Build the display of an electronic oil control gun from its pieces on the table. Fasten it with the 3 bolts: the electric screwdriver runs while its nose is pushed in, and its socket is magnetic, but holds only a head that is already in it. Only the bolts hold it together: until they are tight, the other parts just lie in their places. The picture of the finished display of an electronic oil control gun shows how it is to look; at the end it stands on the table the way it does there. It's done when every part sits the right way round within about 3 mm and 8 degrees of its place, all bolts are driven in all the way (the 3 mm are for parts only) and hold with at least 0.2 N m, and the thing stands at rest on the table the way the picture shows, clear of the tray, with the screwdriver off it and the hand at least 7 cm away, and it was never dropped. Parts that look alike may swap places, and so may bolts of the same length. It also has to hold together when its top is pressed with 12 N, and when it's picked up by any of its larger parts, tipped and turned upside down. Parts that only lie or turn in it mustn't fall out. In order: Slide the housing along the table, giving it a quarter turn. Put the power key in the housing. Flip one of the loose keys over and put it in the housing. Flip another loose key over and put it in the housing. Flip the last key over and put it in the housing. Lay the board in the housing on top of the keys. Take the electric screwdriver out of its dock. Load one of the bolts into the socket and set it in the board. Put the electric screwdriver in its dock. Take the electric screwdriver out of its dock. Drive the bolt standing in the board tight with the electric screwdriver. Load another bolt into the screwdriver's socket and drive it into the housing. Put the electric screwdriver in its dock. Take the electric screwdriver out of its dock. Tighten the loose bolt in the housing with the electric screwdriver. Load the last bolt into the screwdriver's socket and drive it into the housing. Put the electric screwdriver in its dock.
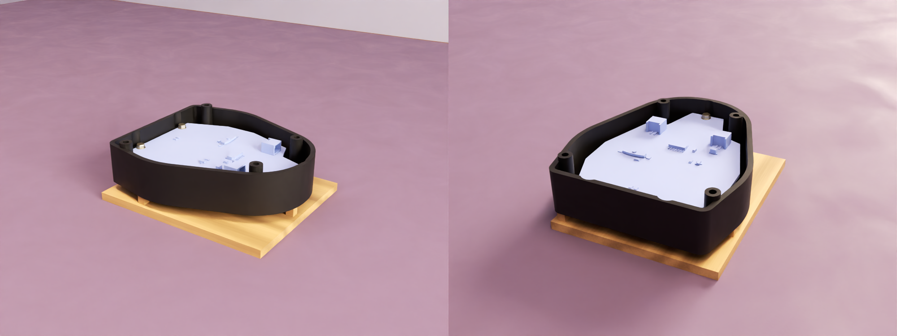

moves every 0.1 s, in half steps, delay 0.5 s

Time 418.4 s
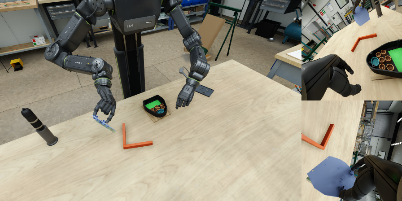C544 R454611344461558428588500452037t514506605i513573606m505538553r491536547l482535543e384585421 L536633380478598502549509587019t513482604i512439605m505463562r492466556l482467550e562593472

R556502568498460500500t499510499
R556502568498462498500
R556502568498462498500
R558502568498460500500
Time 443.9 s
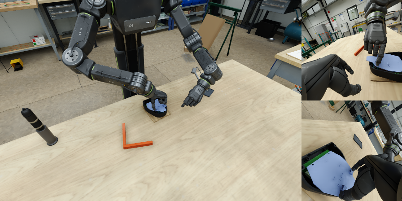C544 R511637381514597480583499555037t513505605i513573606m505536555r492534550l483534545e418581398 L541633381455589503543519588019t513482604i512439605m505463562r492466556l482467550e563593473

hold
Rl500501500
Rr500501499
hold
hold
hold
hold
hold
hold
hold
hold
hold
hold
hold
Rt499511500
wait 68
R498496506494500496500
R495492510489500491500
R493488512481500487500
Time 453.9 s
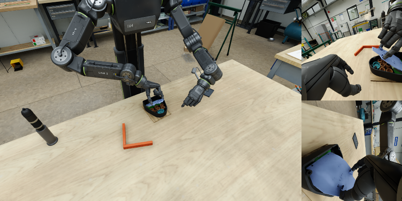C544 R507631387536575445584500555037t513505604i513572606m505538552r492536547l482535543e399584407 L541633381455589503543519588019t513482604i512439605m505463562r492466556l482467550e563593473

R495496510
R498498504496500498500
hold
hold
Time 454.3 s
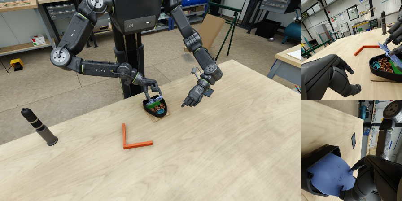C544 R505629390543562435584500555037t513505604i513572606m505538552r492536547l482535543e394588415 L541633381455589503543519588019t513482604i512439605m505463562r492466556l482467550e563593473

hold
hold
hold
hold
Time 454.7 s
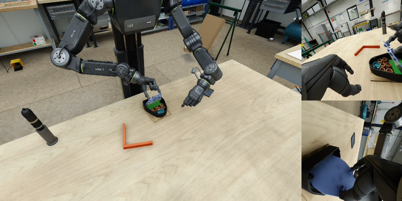C544 R504628391545557431584500555037t513505604i513572606m505538552r492536547l482535543e393589417 L541633381455589503543519588019t513482604i512439605m505463562r492466556l482467550e563593473

hold
hold
hold
hold
hold
hold
hold
hold
hold
hold
hold
hold
hold
hold
hold
hold
hold
Rt500511500
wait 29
R500498504
R499494508498500498500
R497488512494498496500
R497484516492498493500
R495482516490498495500
R495482514492500495500
R497480512
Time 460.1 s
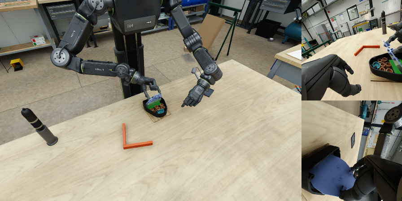C544 R504628392545557431584500555037t513505605i513572606m505538552r492536547l482535543e393589417 L541633381455589503543519588019t513482604i512439605m505463562r492466556l482467550e563593473

R495486512
R495490514
R493496514
R493498514
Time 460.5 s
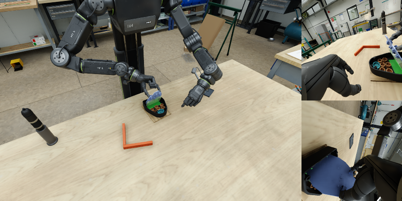C544 R503625394548552429583500556037t513505605i513572606m505538552r492536547l482535543e391590419 L541633381455589503543519588019t513482604i512439605m505463562r492466556l482467550e563593473

R493498514
R493498512
hold
hold
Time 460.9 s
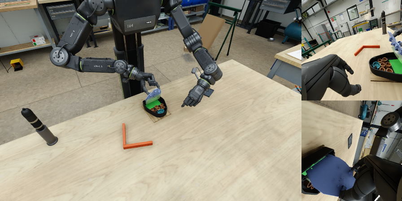C544 R502623396548551428583500555037t513505605i513572606m505538552r492536547l482535543e389590421 L541633381455589503543519588019t513482604i512439605m505463562r492466556l482467550e563593473

hold
hold
hold
hold
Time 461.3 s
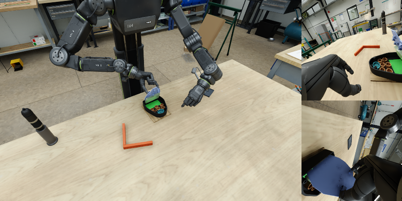C544 R501623397548551428583500555037t513505605i513572606m505538552r492536547l482535543e388590422 L541633381455589503543519588019t513482604i512439605m505463562r492466556l482467550e563593473

hold
hold
hold
hold
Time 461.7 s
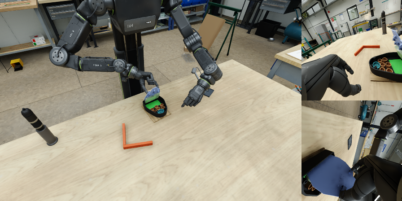C544 R501623397548551428583500555037t513505605i513572606m505538552r492536547l482535543e388590422 L541633381455589503543519588019t513482604i512439605m505463562r492466556l482467550e562593473

hold
hold
hold
hold
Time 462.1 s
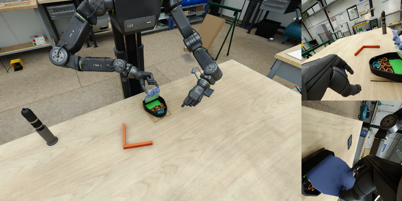C544 R501623397548551428583500555037t513505605i513572606m505538552r492536547l482535543e388590422 L541633381455589503543519588019t513482604i512439605m505463562r492466556l482467550e563593473

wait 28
R502502504498502502500
R504504504498504502500
hold
R502500502502502502500
R504500496508500507500
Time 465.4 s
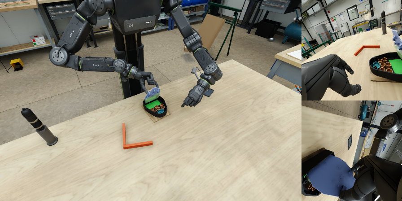C544 R501623397548551428583500555037t513505605i513572606m505538552r492536547l482535543e388590422 L541633381455589503543519588019t513482604i512439605m505463562r492466556l482467550e563593473

R507502490513500509500
R511504485519500511500
R513504481523500514500
R516506477527500518500
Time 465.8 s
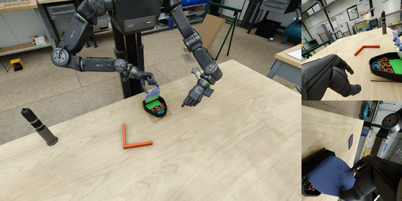C544 R501624397546551427584501554037t513505605i513572606m505538552r492536547l482535543e389591423 L541633381455589503543519588019t513482604i512439605m505463562r492466556l482467550e563593473

R516510475531500520500
R518512475533500520500
R518514475533500520500
R516516475533500520500
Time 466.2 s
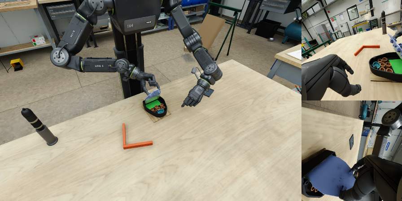C544 R503625395542561433584501554037t513505605i513572606m505538552r492536547l482535543e392589416 L541633381455589503543519588019t513482604i512439605m505463562r492466556l482467550e562593473

R516518477533500520500t501511500
R513520479533500520500
R513522481533500520500
R513524483533500520500
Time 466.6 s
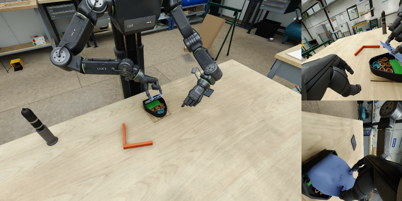C544 R506628390534578447584501554037t512505605i513572606m505538552r492536547l482535543e399584407 L541633381455589503543519588019t513482604i512439605m505463562r492466556l482467550e563593473

R513524485533500520500
R511522487529500518500
R509520491525500516500
R507520492521500513500
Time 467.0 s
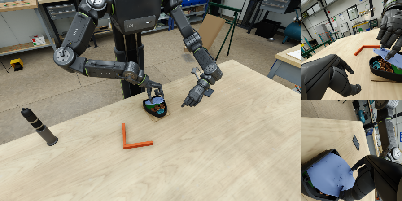C544 R508633387523590464584500554037t513505605i513572606m505538552r492536547l482535543e408582402 L541633381455589503543519588019t513482604i512439605m505463562r492466556l482467550e563593473

R504516494517500511500
R504510496
hold
hold
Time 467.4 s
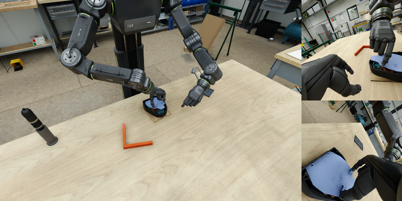C544 R510637384512598482584500555037t513505605i513572606m505538552r492536547l482535543e417583399 L541633381455589503543519588019t513482604i512439605m505463562r492466556l482467550e563593473

hold
hold
hold
hold
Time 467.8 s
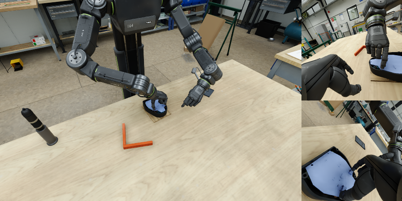C544 R511640384507599490584499555037t513505605i513572606m505538552r492536547l482535543e421584399 L541633381455589503543519588019t513482604i512439605m505463562r492466556l482467550e563593473

hold
hold
hold
Ri500490499
hold
hold
Rt501511500
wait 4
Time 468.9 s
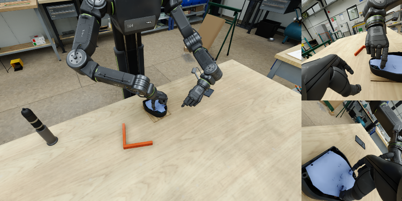C544 R510640384507599490584499555037t513505605i513572605m505538552r492536547l482535543e421584399 L541633381455589503543519588019t513482604i512439605m505463562r492466556l482467550e563593473

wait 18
Rt502512500
hold
hold
hold
hold
hold
hold
hold
Rt501511500
hold
hold
R498498502502502500500
R498500500504504498500
hold
Rt501510500i500492500
Rt500504500i500497500
Rt500499500i500501500
Ri500501500
Rt500498500i500502500
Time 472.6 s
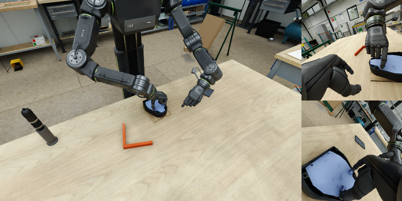C544 R510640383508599491584498554037t513505605i513572605m505538552r492536547l482535543e421584399 L541633381455589503543519588019t513482604i512439605m505463562r492466556l482467550e563593473

Rt500498500i500502500
Ri500504500m500499503r500499502l500499501
Rm500499506r500498505l500500503
Rl500499503
R500496502m500500504
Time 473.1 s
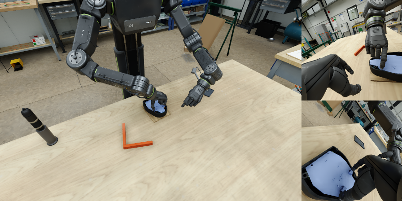C544 R510640383508599491584498553040t513503605i513573605m505538552r492536547l482535543e421584399 L541633381455589503543519588019t513482604i512439605m505463562r492466556l482467550e563593473

R500494502l500500501
Rr500500501l500500501
Rm500500502r500500502l500500501
Rm500500502l500500501
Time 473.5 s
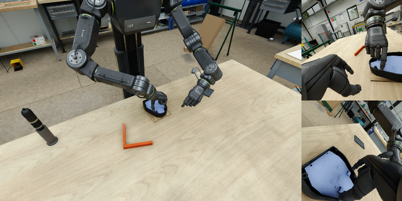C544 R510640383508599491585498553042t513502605i513577605m505536557r492534550l482535545e421584399 L541633381455589503543519588019t513482604i512439605m505463562r492466556l482467550e563593473

Rm500500502r500500502l501499503
Rm500500502r500500502
hold
hold
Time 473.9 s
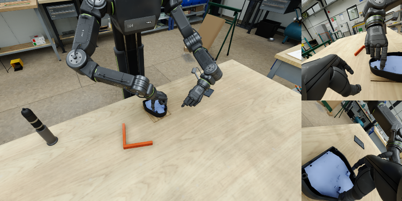C544 R510640383508599491585498553043t513501605i513577605m505537559r492534552l482534547e421584399 L541633381455589503543519588019t513482604i512439605m505463562r492466556l482467550e563593473

R498496502
R500488502
R502476498
R509464489
R513456479
R518454475
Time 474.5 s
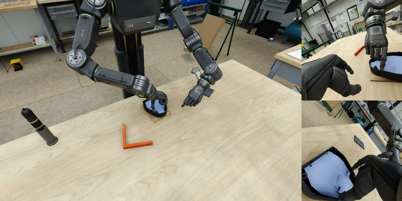C544 R510640383508599491585498553043t513501605i513577605m505536562r492534555l482533550e421584399 L541633381455589503543519588019t513482604i512439605m505463562r492466556l482467550e563593473

R515458479
R511472487
hold
hold
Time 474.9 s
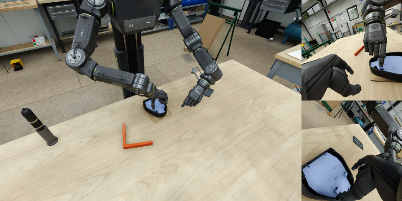C544 R511635382508599491585498553043t513501605i513577605m505536562r492534555l482533550e422582398 L541633381455589503543519588019t513482604i512439605m505463562r492466556l482467550e563593473

hold
hold
hold
hold
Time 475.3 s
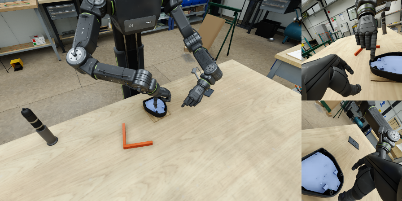C544 R514629378508599491584498553043t513501605i513577605m505536562r492534555l482533550e424580396 L541633381455589503543519588019t513482604i512439605m505463562r492466556l482467550e563593473

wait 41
R498496502 L500496502
R498484502e502480496 L500484502e500482496
R500466502e504462496 L500466502e500464496
R500450502e504446498 L500448502e498446496
R500444504e506442500 L500442504e498440496
R498446502e504446500 L500444504e496442496
R500458502 L498458504e496454496
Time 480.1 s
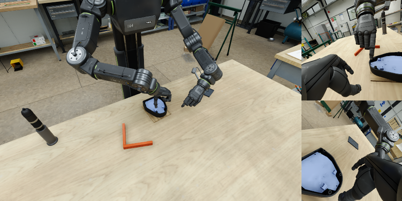C544 R514628378508599491584498553043t513501605i513577605m505536562r492534555l482533550e424579396 L541632381455589503543519588019t513482604i512439605m505463562r492466556l482467550e563593473

R500476502 L498476502
hold
hold
hold
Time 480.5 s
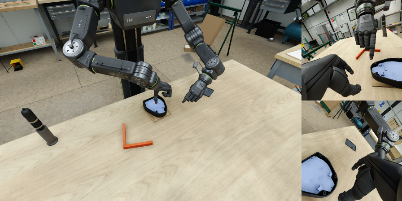C544 R514619378508599491584498553043t513501605i513577605m505536562r492534555l482533550e424569395 L541623381455589503543519588019t513482604i512439605m505463562r492466556l482467550e563584473

hold
hold
hold
hold
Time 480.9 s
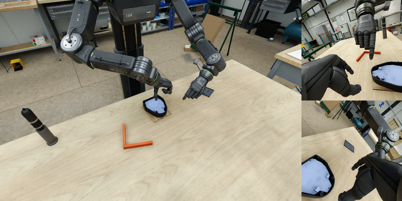C544 R514616378508599491584498553043t513501605i513577605m505536562r492534555l482533550e424566396 L541620381455589503543519588019t513482604i512439605m505463562r492466556l482467550e563580473

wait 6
Rt500499500i500501500m500500503r500500501
Rt500496500i502505500m499501515r500497508l500499503
Rt500492499i504507500m498517533r499508532l500499519
Rt500490499i504508500m498542538r498536545l498517537
Ri503506499m499550525r498551536l493546535
Rt500496499i502504499m500531510r499544514l493551517
Rm500517500r500525500l497534500
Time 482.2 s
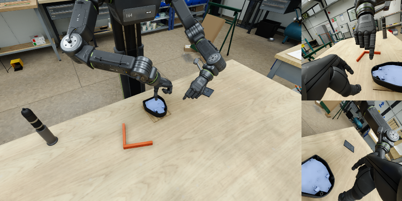C544 R514616378508599491584498553044t513501605i513578605m505536565r492534556l482533550e424566396 L541620381455589503543519588019t513482604i512439605m505463562r492466556l482467550e563580473

Rr500512498l500513495
Ri500501500l500507496
hold
Rl500502499 Lt500503501i500496501
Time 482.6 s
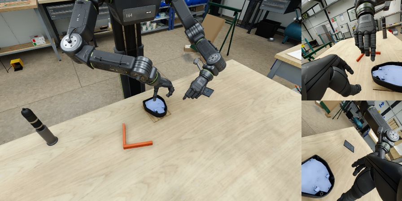C544 R514616378508599491584498553080t513490604i517587605m503579606r490572604l478562592e424566396 L541620381455589503543519588019t513482604i512439605m505463562r492466556l482467550e563580473

Lt500512501i500487501
Lt499521500i500479500
Lt500524498i501480498
Rl500501500 Li501485497
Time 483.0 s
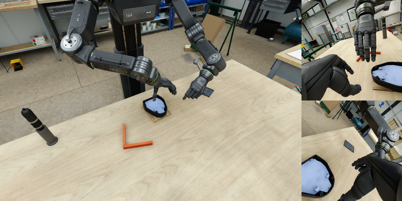C544 R514616378508599491584498553081t513490603i518589604m503589605r490589602l476586587e424566396 L541620381455589503543519588019t513482604i512439605m505463562r492466556l482467550e563580473

Lt500509498
hold
hold
hold
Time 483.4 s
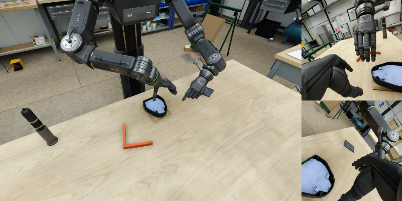C544 R514616378508599491584498553081t513490603i518589604m503589605r490590602l476587586e424566396 L541620381455589503543519588043t512497606i512422606m505463562r492466556l482467550e563580473

hold
Rl500501500
R490498501496502502500 L503500508500498498500t500492501i499508501
R462498498488508503500 L516506525503488492500t500489498i499514494
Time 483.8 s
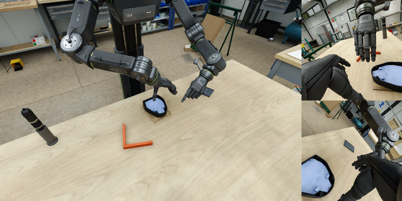C544 R514616378508599491584498553081t513490603i518589604m503589605r490590602l476587586e424566396 L541620381455589503543519588061t512510603i513411604m505463562r492466556l482467550e563580473

R432498494480514507500 L529510542505478486500t500486492i500516489
R410498492471518508500 L536512556505470480500t500487487i501512488
R400498492469520510500 L540514565505468478500t500490489i501509493
R396500489467522510500 L544516567505466478500t501490493i501510497
R397500485467522510500 L546518565507466478500t501490498i501509499
R397500485467522510500 L546518565507464478500t501488500i501511500
R395500487467522510500 L544518563507464478500t501491500i501505500
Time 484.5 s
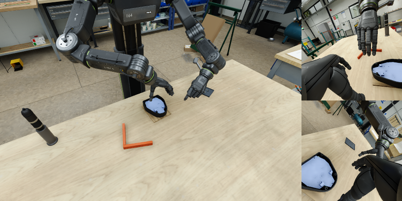C544 R506616377505598483587505549081t513490603i518589604m503589605r490590602l477587586e413564396 L545622386460592501536515592038t513496599i513429596m505463562r492466556l482467550e567583482

R395500487465522510500 L544516565507466478500i501505500
R395500487465522512500 L546518565507466478500t501496500i501504500
R395500485465522512500 L546518565507466478500t500503499i500502499
R395500485467522512500 L544518563507466478500t499502499i500505498m500500498r500500498l500500498
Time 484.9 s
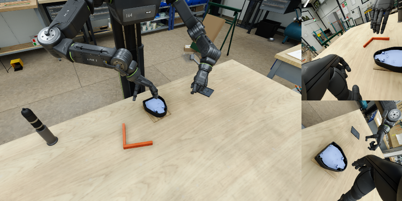C544 R487616374495593463592518534081t513490603i518589604m503589605r490590602l476587586e397559401 L553625397473596497517507598019t514483591i514440592m505463562r492466556l482467550e572586497

R397502485467522512500 L542518559507468478500t499501499m500500497r500500497
R397502485467522512500 L537514550505472482500t500499499l501500498
R399502485465522510500 L522510531505482488500t500498500i500502500m500500497r500500498l501500498
R399502485465522510500 L509504515r500500498
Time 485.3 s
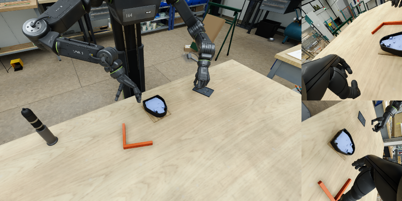C544 R468616370484582446594529516081t513490603i518589604m503589605r490590602l476587586e383553408 L562628408487599497496502600008t515475591i515447592m505463562r492466556l482467550e574587509

R397502485465522512500 Lm500500497r500500498l500500498
R397502483465522512500 Lt500501500i499497501m500500501r499500500l500500501
R397500483465522512500 Lt500498500m500501504r500500502
R397498485465522512500 L500498502m500501504
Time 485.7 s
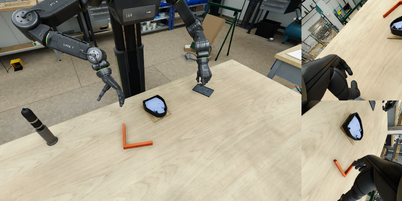C544 R449616367470569434593537496081t513490603i518589604m503589605r490590602l476587586e374546414 L569631418499600499477500597007t514477590i515451590m505463559r492466553l482467548e573587517

R397500487465522512500 Lr500500502l500500501
R397502487465522510500 Lm500499502r500500502l500500501
R397504485465522510500 Ll500500502
R399502483465522510500
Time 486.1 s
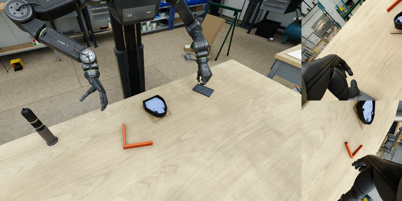C544 R430616363457551426589539475081t513490603i518589604m503589605r490590602l476587586e370540419 L570632419500600500475500597007t514476590i515450591m505463558r492467552l482467547e572588517

R405502484469520510500
R419502487473518510500
R448500493
R478500499492506503500
